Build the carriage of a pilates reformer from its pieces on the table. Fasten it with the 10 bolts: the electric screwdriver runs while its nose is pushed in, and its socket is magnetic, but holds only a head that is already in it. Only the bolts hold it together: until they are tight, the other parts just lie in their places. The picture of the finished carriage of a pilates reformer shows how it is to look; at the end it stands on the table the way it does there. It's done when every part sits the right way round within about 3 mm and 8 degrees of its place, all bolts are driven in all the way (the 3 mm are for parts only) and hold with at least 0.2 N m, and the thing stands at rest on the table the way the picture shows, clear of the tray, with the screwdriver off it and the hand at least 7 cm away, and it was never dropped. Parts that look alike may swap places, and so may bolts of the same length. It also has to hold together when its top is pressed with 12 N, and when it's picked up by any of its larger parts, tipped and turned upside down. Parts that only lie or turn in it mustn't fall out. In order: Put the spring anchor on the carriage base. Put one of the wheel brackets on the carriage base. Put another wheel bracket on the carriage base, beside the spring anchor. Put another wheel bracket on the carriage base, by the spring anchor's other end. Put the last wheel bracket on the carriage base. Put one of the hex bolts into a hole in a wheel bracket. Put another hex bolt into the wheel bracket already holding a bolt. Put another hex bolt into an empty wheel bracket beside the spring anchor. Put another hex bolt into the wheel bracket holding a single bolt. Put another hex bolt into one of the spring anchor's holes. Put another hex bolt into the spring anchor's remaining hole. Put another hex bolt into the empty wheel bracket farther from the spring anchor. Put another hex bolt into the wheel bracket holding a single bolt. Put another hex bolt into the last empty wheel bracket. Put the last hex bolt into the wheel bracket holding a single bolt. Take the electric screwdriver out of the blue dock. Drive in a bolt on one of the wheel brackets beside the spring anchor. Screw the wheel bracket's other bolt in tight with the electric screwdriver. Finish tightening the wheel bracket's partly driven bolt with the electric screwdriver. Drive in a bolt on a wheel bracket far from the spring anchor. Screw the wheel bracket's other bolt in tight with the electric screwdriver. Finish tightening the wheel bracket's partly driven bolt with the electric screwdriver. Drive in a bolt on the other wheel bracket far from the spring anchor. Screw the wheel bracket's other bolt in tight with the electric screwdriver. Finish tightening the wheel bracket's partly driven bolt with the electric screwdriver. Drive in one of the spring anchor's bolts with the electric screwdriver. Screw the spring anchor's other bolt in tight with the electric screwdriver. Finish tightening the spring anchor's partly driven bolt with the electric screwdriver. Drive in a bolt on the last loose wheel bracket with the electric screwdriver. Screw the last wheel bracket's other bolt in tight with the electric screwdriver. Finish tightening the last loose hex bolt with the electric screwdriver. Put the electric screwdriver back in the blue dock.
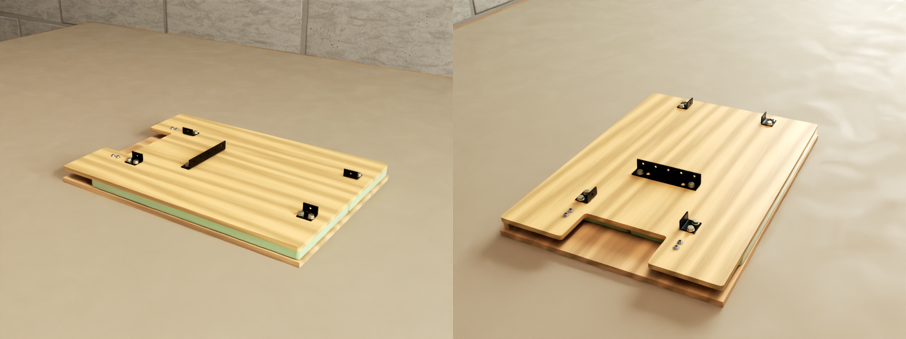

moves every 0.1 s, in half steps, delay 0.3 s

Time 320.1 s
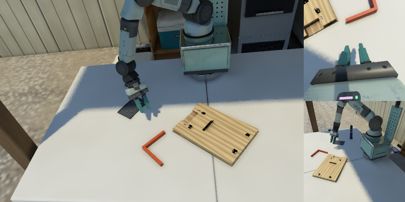C542 R458703462521589460411500454028e477578503

R419522550534550505500
R422536548532548503500
R440544537524534502500
R469544519512514500500
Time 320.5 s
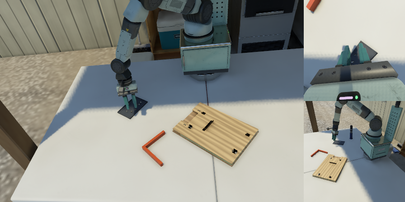C542 R440705472501598479400499493028e484579494

R491532505
R500516500
hold
R500500500
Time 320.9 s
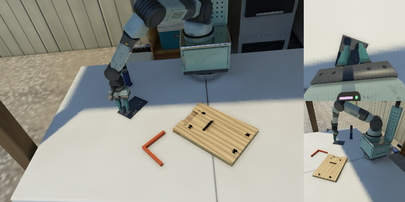C542 R429714479498600493401499513028e483593485

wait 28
R502502500500500500496
R504504499
R504508499
R502512498500500500496
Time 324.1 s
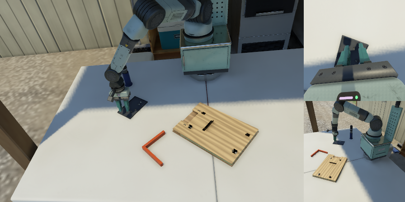C542 R429715479498600493401498513028e483594485

R502512500
R502512500500502500496
R500510500
R500510498500500500496
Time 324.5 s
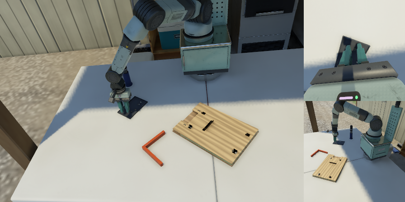C542 R430717478498600493401499513020e483595484

R500510498
R500510500
R500508502
hold
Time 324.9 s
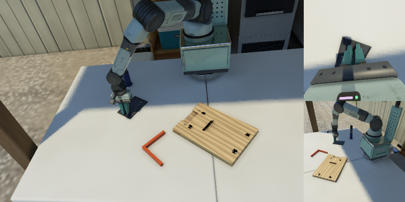C542 R430719478498600493401499513012e482596484

R500504500
R498504500500500500497
hold
R500502500500500500497
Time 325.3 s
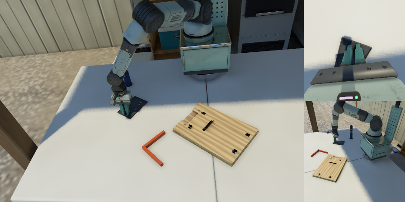C542 R430720478498600493401499513012e482597484

R500502500500500500497
hold
hold
hold
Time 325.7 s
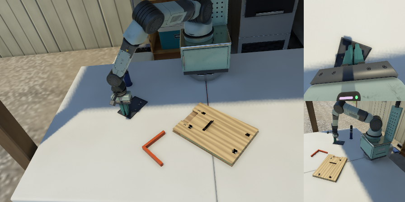C542 R430721478498600493401499513007e481598484

hold
hold
hold
hold
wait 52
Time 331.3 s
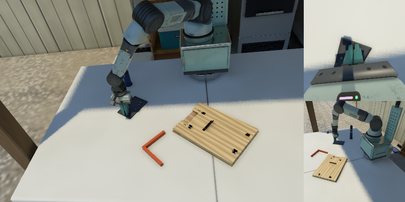C542 R430721478498600493401499513006e481598484

R502494500
R502482500
R502466498
R507456497
R524450492496520501500
R543450484490546502500
R553460482487562504500
